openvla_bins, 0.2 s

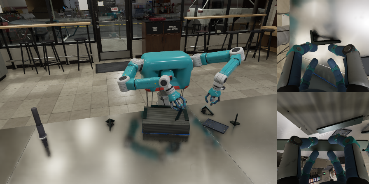R 282 106 1189, 54 82 19, 82 -56 11, 31, tips 0 -22 121, 24 0 122, 0 22 122, -22 0 122. L 556 77 1372, -6 80 59, 96 22 -20, 34, tips 0 24 123, 24 0 123, 0 -24 123, -24 0 123. Base. Camera 793, -3 -89 -45

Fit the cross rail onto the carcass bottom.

121 133 125 145 142 142 33 128 128 128 128 128 128 128 128 128 128 128 128 128 128 128 128 128 128 70 128 128 128 128 128 128 128 128 128 128 128 128 128 128 128
